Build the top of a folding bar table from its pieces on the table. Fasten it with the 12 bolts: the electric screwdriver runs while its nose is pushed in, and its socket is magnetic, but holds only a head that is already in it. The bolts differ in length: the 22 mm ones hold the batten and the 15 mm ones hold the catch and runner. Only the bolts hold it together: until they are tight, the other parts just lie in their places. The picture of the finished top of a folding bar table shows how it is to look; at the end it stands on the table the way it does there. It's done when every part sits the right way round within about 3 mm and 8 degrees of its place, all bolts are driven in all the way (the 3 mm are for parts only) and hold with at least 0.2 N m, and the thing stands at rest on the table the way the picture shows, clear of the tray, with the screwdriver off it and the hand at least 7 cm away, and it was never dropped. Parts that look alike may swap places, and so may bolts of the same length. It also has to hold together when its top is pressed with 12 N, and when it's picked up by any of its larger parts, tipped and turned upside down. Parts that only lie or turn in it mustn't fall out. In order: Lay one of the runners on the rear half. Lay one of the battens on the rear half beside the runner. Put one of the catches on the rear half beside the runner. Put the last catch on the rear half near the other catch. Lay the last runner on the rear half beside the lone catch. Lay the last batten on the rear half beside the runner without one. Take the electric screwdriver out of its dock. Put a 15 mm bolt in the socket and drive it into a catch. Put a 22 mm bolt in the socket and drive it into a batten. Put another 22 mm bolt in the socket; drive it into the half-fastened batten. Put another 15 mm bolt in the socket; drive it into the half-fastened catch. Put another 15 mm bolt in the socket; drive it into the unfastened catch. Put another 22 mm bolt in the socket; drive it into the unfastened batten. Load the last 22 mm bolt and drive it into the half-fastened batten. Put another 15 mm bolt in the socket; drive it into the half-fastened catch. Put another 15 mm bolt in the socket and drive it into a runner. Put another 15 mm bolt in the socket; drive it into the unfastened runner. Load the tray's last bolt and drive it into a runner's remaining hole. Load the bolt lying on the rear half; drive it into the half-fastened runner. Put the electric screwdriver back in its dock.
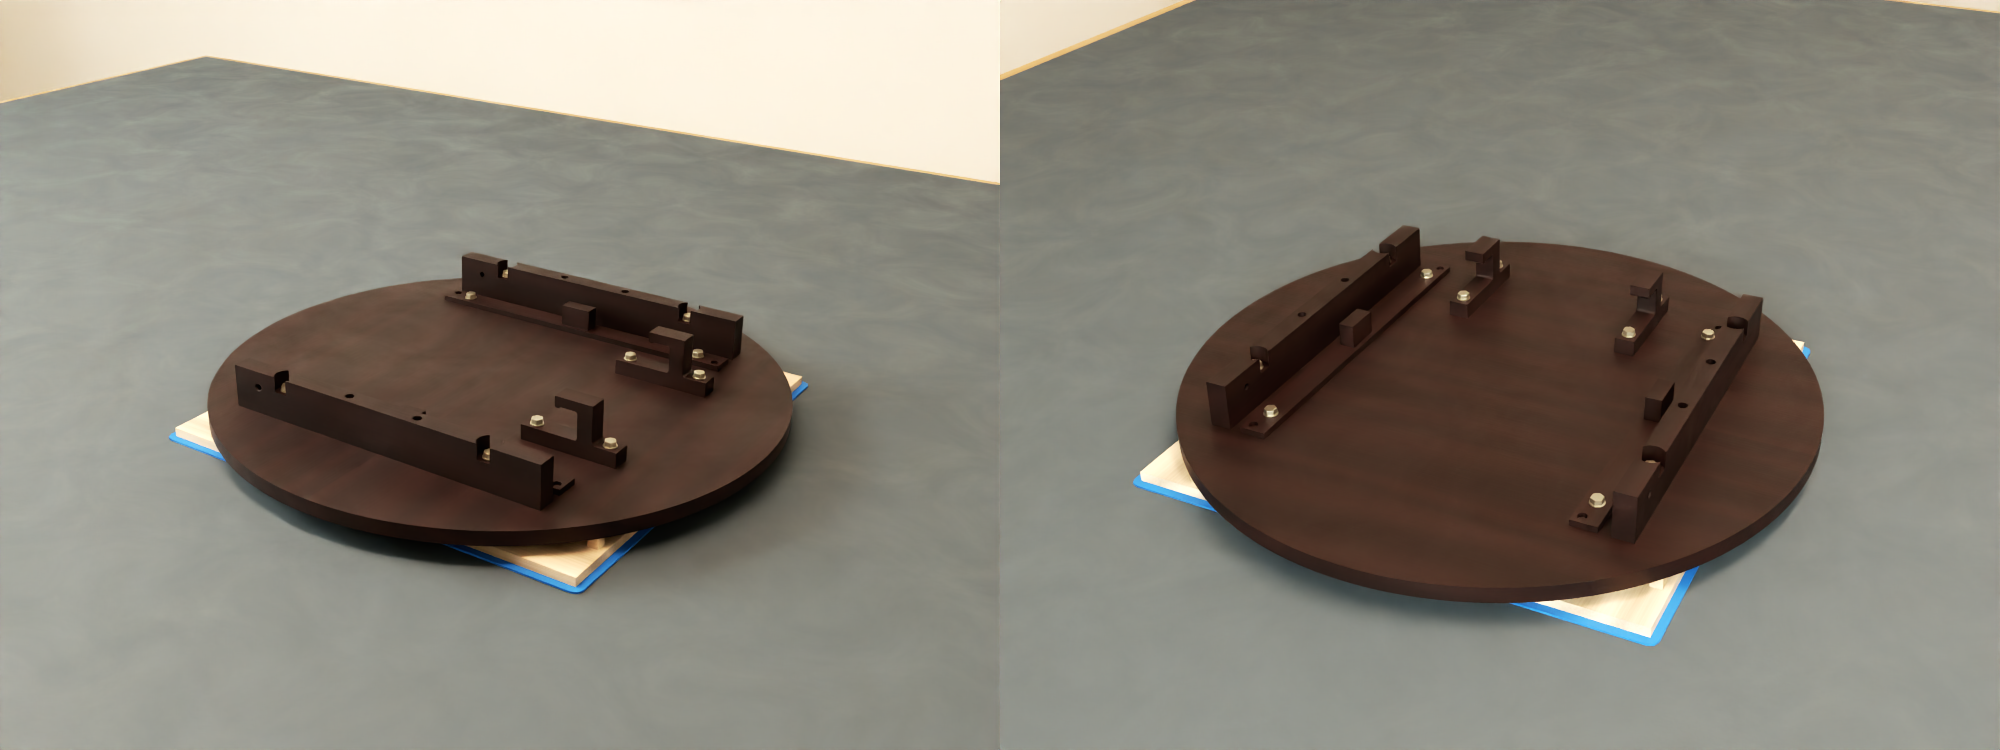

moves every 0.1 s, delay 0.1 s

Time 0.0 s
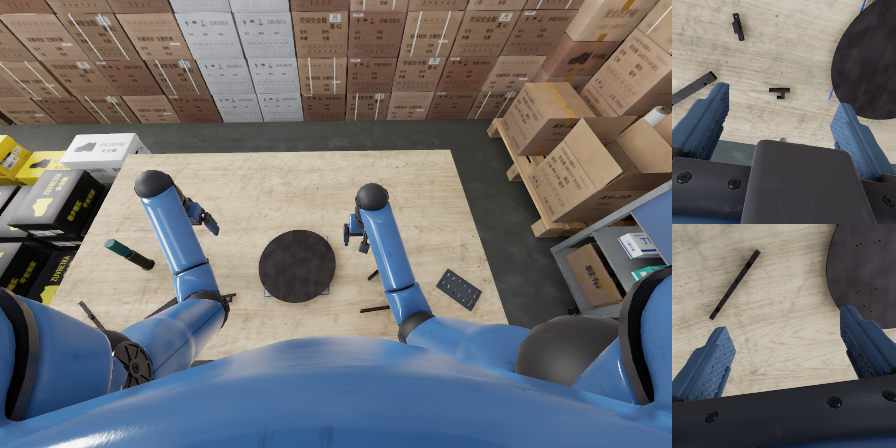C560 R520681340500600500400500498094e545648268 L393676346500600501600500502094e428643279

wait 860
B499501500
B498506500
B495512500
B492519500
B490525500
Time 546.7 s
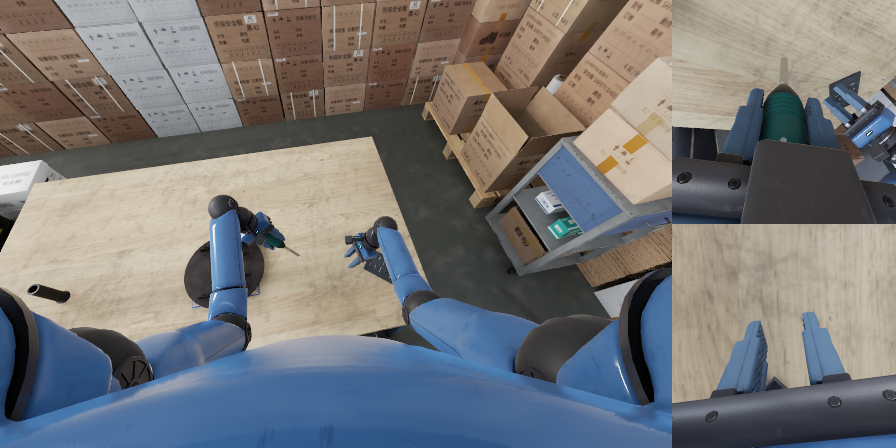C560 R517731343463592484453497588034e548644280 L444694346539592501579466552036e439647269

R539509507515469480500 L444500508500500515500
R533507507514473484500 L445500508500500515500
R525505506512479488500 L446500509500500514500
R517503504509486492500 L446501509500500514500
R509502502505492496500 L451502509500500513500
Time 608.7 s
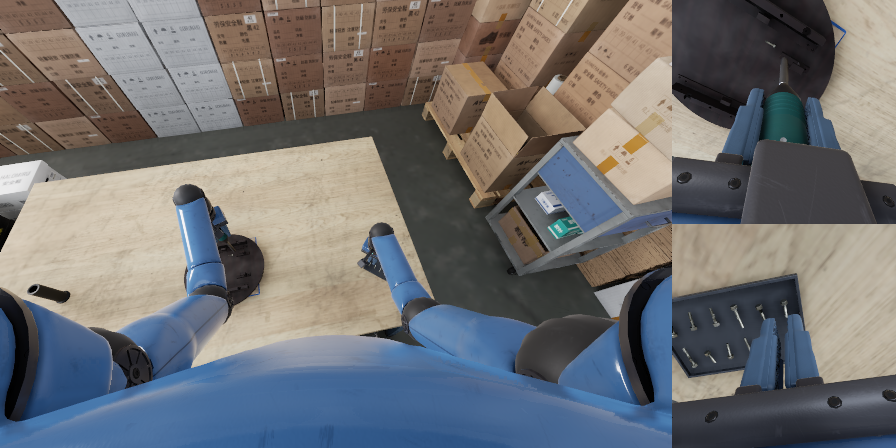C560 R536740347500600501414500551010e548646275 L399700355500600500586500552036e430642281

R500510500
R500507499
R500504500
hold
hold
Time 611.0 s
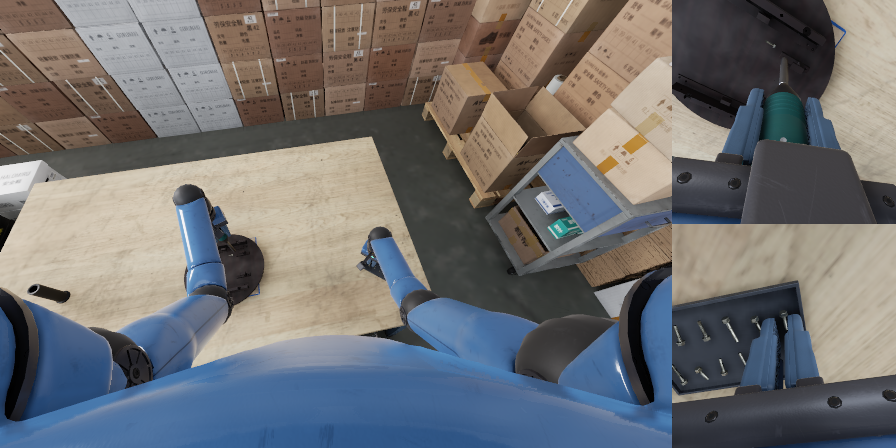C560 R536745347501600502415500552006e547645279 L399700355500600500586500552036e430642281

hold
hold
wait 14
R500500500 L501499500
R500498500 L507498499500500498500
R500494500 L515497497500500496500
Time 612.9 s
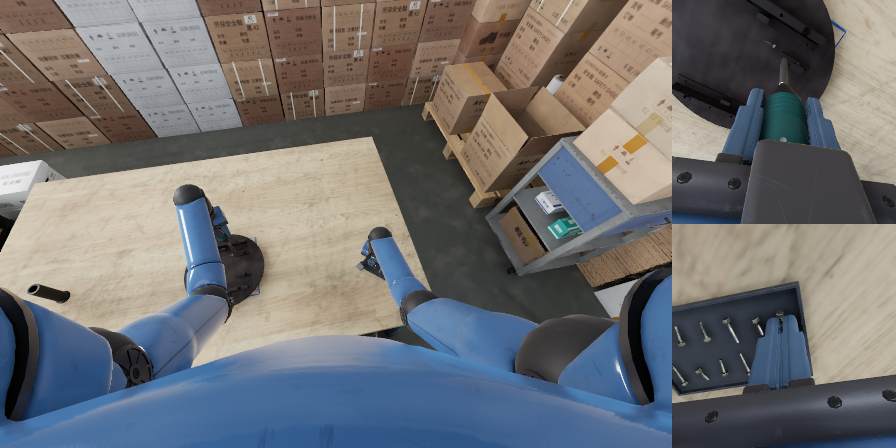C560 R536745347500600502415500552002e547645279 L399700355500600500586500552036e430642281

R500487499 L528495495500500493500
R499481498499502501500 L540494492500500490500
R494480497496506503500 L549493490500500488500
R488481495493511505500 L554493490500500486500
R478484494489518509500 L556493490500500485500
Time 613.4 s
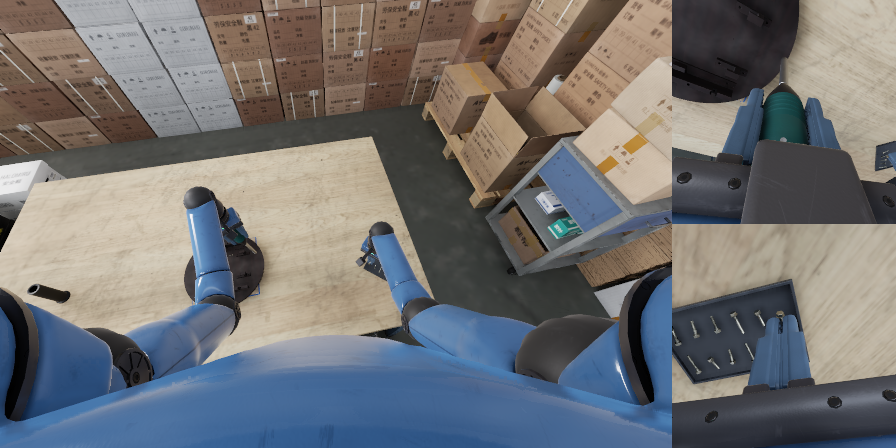C560 R534737346497600498418499557002e548646275 L419698351517599500584485552036e434644277

R469487493486524514500 L556494490500500485500
R464489493486528517500 L554494491501500485500
R462490493487529519500 L553493491501500486500
R462490493489530521500 L553491490500500486500
R463489495491530522500 L553491490500500485500
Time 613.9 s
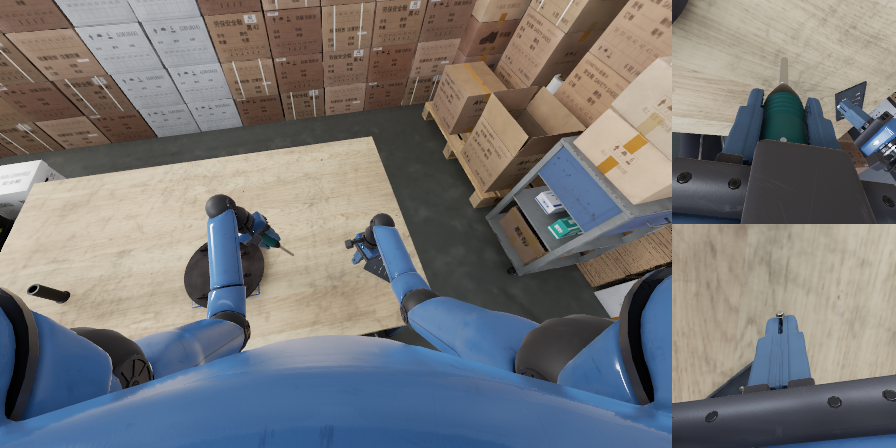C560 R516731342464592483455498589002e548645279 L449695346542591501578463551036e440648268

R466490497493527521500 L550491491500500486500
R471491498495524519500 L545493491500500488500
R479493499497518514500 L532494495501500491500
R487496500499511508500 L519496497500500494500
R494499500500505504500 L509498499500500497500
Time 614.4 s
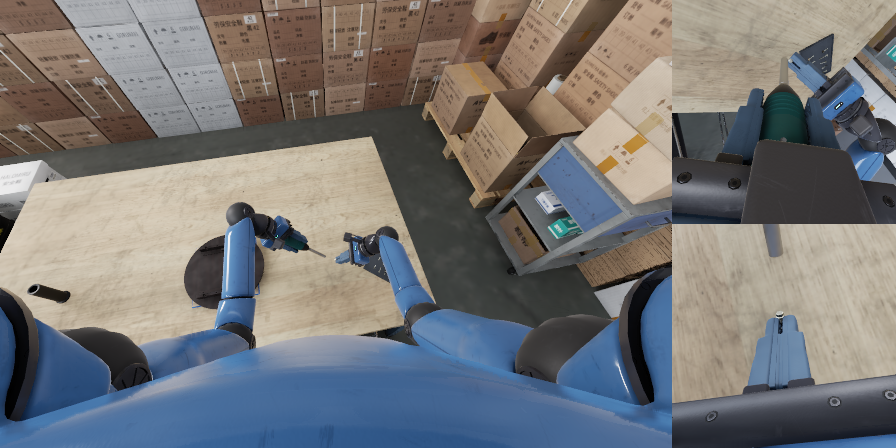C560 R501726342433574497496500600002e549647272 L471691342560580501568448551036e443649262

hold
hold
hold
hold
hold
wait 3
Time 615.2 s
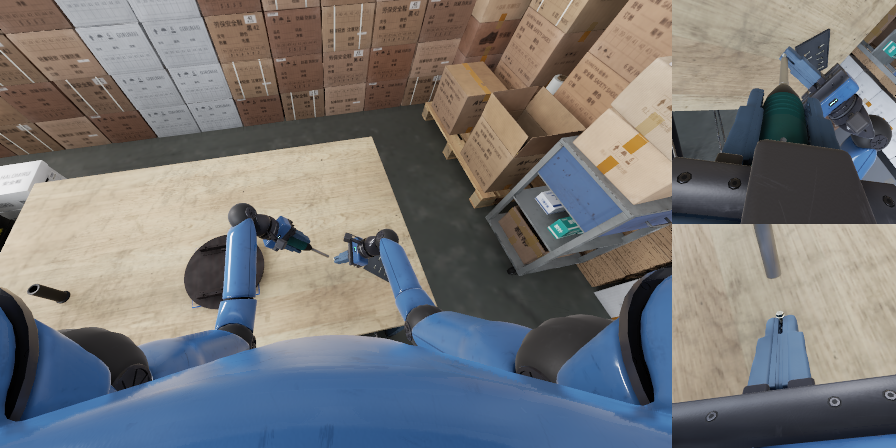C560 R500726342431572499498500600002e550647271 L473692342561579501568447551036e443649262

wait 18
L503501498502502499500
L506504497504504499500
L507507498504505500500
L507508499504505500500
L507507500504506500500
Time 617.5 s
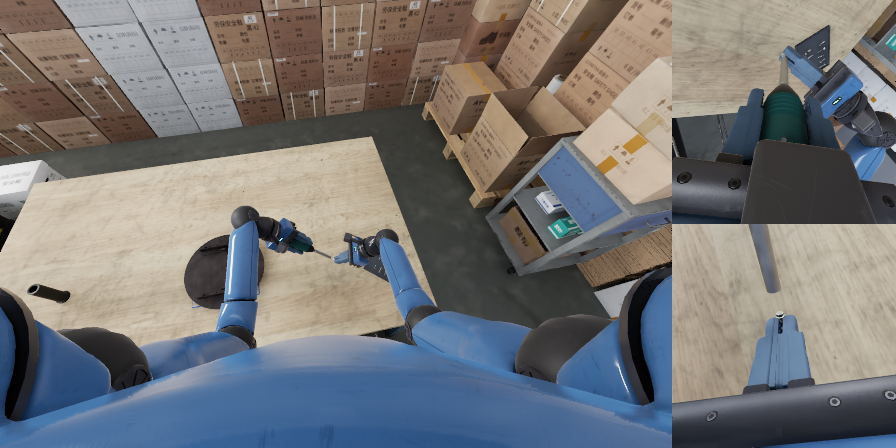C560 R500726342431572499498500600002e549647271 L475694341562579501570444544036e444649261

L506505500504506500500
R500499500 L504503500504505500500
L502502500504505500500
R500499499 L501501500505505500500
L501501500505506500500
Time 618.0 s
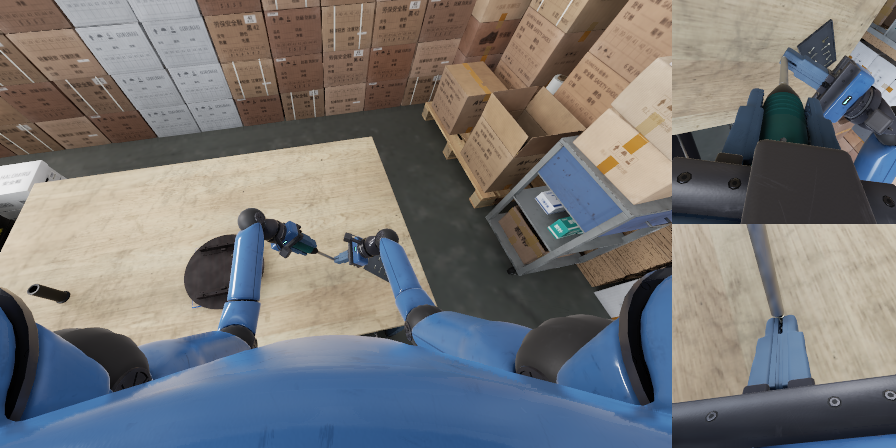C560 R500726342431572499498500600002e549647271 L478697341562579501574442533036e444649261

L502501499508510500500
L502500499512515500500
L501500499514517500500
L501500499514518500500
L501500499514518500500
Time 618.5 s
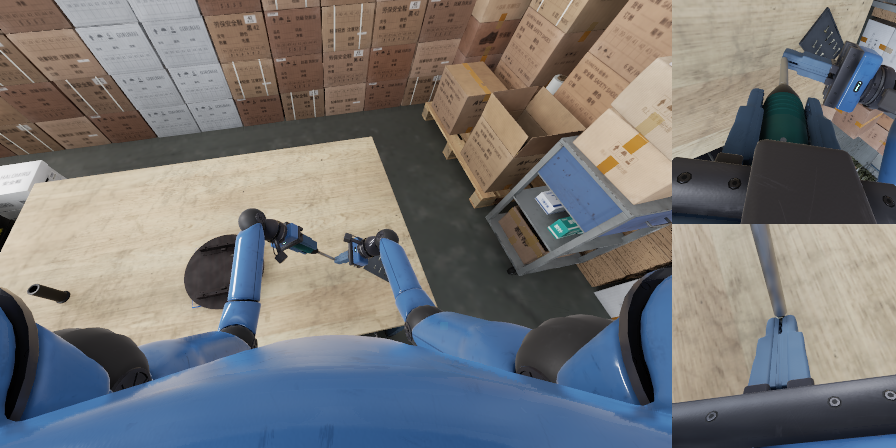C560 R500726341431573499498500600001e549647271 L478697341562579501578438505036e444649261

L501500499514518501500
L502500499514517501500
L502500499514517500500
L501500499514518500500
L501500499514518500500
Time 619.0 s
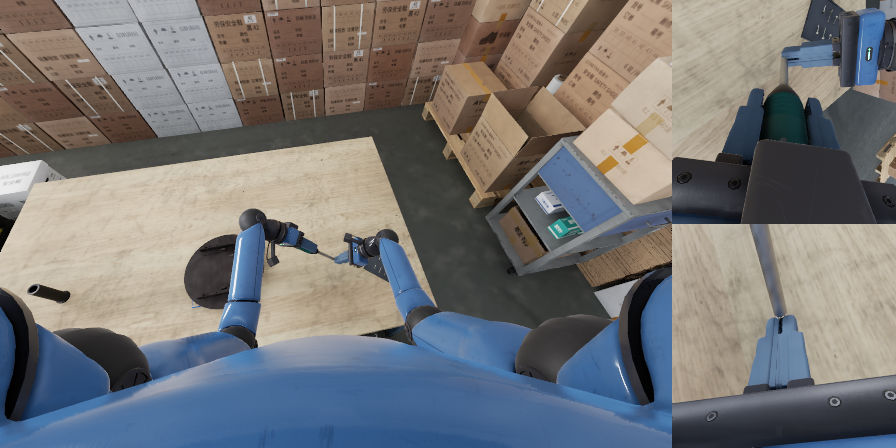C560 R500726342431573499498500600001e549647271 L478697341561579502572444459036e444649261

L501500499513518500500
L501500499513518500500
L501500499514518500500
L501500499514517500500
L501500499509511500500
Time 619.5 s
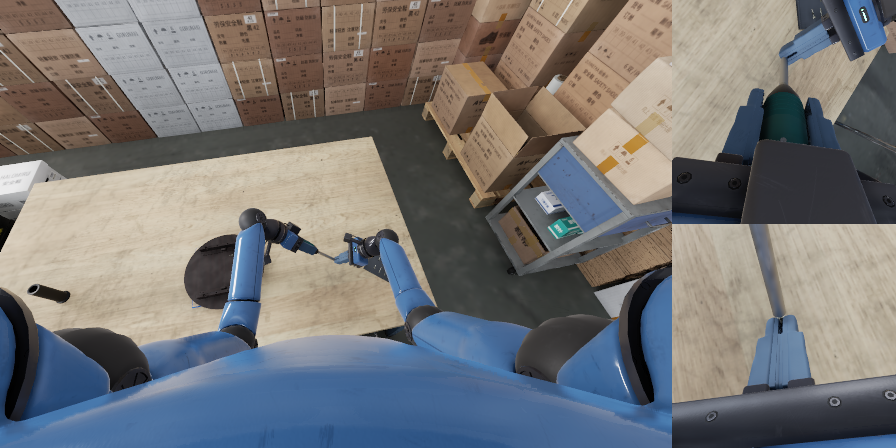C560 R500726341431573499498500600001e550647271 L478697341562579501553460425036e444649261

L502501500
hold
hold
hold
hold
hold
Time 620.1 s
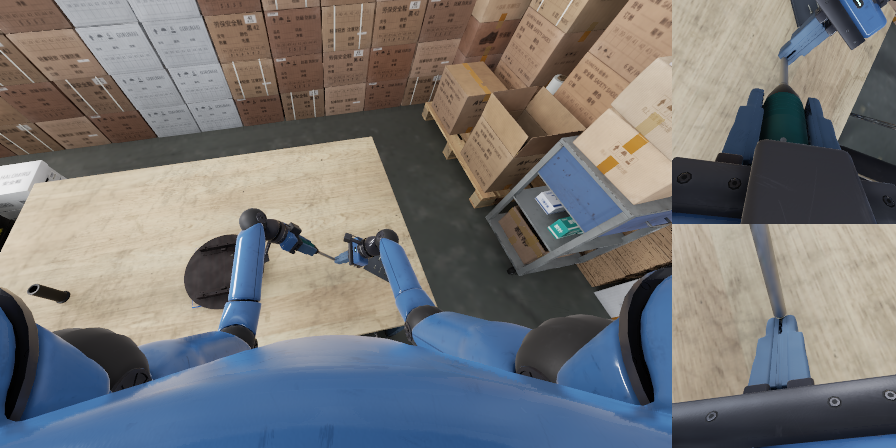C560 R500726342431573499498500600001e549647271 L478697341562579501547464420036e444649261

hold
hold
hold
hold
hold
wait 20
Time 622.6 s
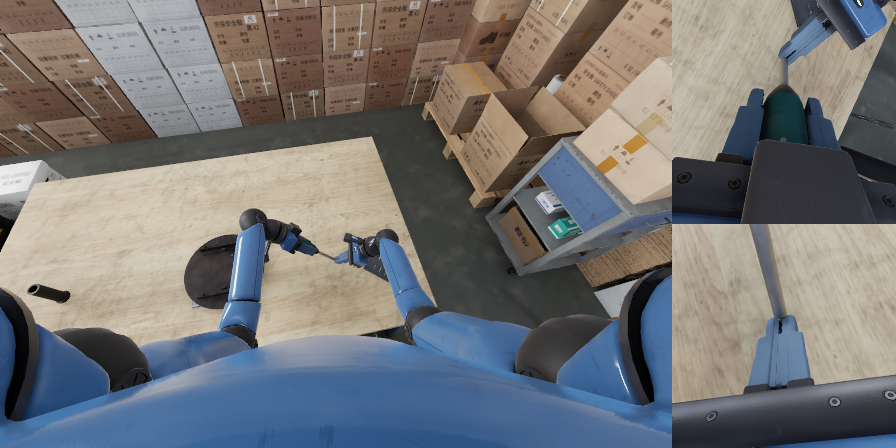C560 R500726342431573499498500600001e549647271 L478697341562579501547464420036e444649261

hold
hold
hold
L501500499499498500500
L500499499497496500500
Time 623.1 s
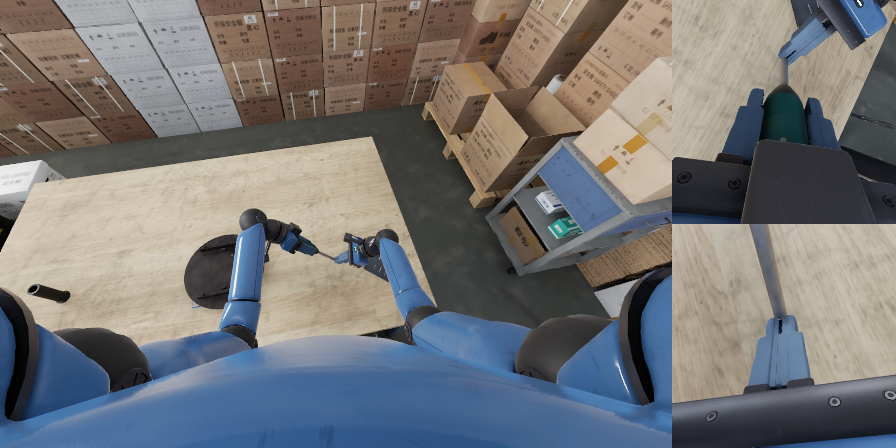C560 R500726342431573499498500600001e549647271 L478697341562579501547464420036e444649261

L500499499496495500500
L500500499496494500500
L501500499493491500500
L501500500488485499500
L501500500485481499500
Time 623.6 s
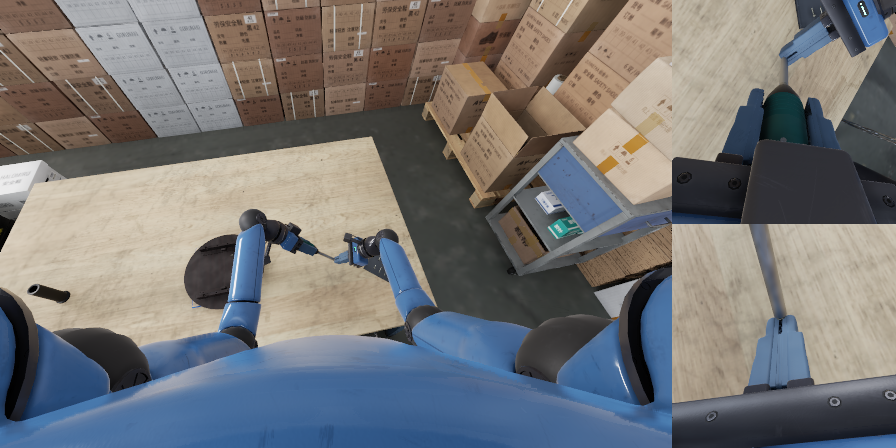C560 R500726342431573499498500600001e550647271 L478697341561579502558456431036e444649261

L501500500484480499500
L501500500484480499500
L500500500485480499500
L500499500485480499500
L500499499484480499500
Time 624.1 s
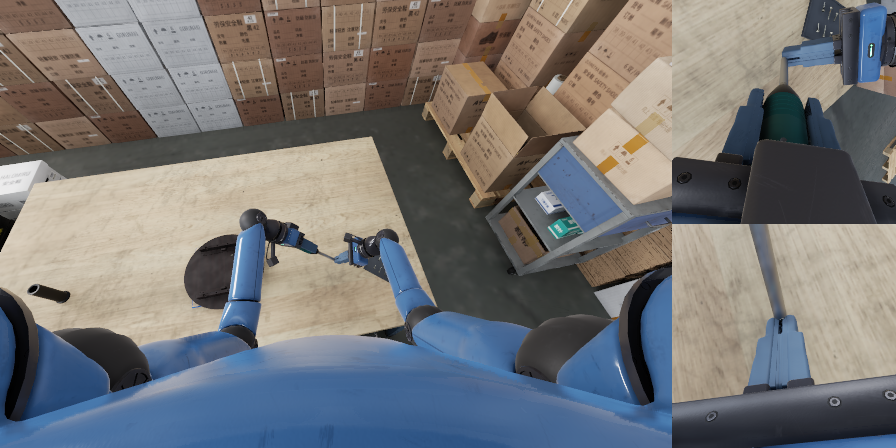C560 R500726342431573499498500600001e549647271 L478698341562579501576441473036e444649261

L501499499484480499500
L500499499484480499500
L500499500484480499500
L500500500484480499500
L500499500485480500500
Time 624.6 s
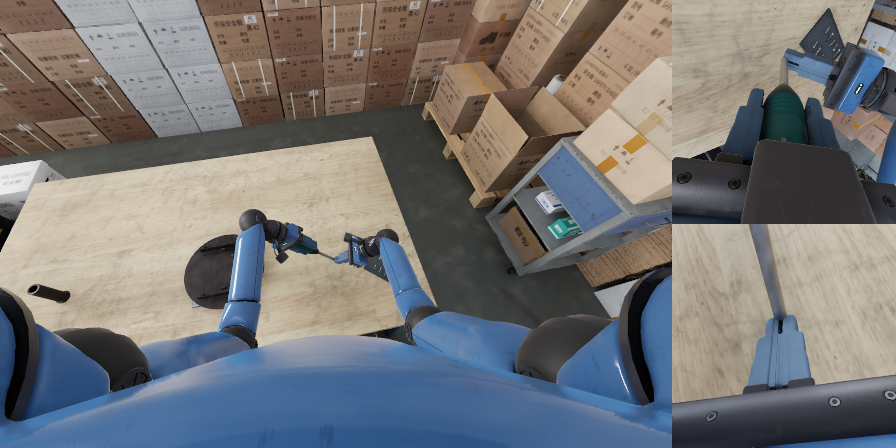C560 R500726342431572499498500600002e549647271 L478698341562579501577440521036e444649261

L500499499485480500500
L500500499488485499500
L501501499494493499500
hold
hold
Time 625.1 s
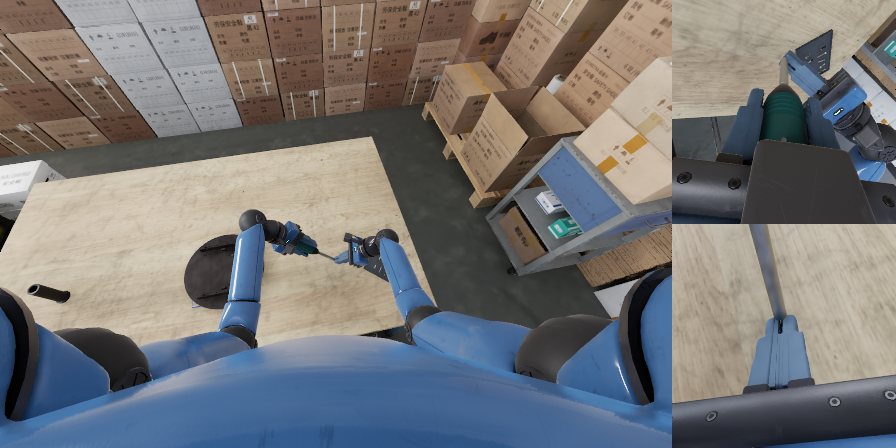C560 R500726342431573499498500600002e550647271 L478698341562579501567446551036e444649261

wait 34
R499499500500500500514
R499499500500500500512 L500498500
hold
L500498499
L499497499
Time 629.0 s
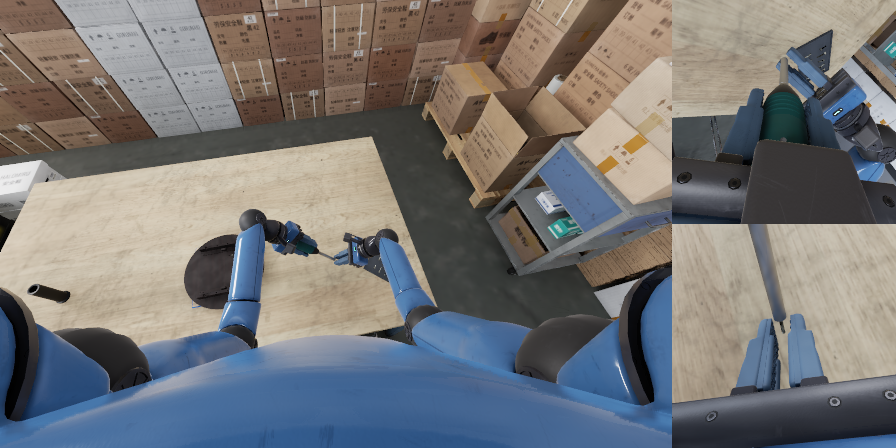C560 R500726342431573499498500600014e549647271 L478698341562579501567447551036e444649261

L497495500
L494493500
L490491500500500501500
R502500499500498500500 L482491501500500503500
R504500498500493499500 L471492504500500506500
